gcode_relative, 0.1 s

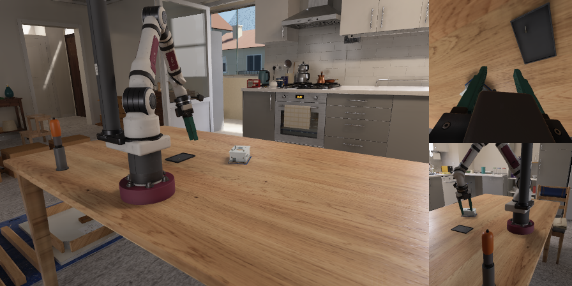R 331 110 102, 6 -25 -97, 46 87 -19, 50. Camera -507 -701 372, 74 62 -25, 63 -77 -3

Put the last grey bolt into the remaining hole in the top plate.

G91 G1 X-5.4 Y8.6 Z-5.2 A2.0 B0.9 C2.3 S49.9
